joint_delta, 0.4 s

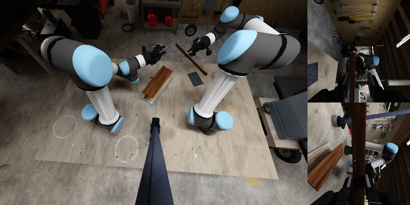R joints -10 22 84 28 49 -84, 486 -196 316, -61 78 -16, -13 10 99, 23. L joints 20 17 131 238 55 90, 466 -17 340, 57 -82 1, -1 0 100, 36. Camera -103 4 839, 37 3 -93, 7 -100 0

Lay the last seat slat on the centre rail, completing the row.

R557523488389404443492 L500500500500499500500
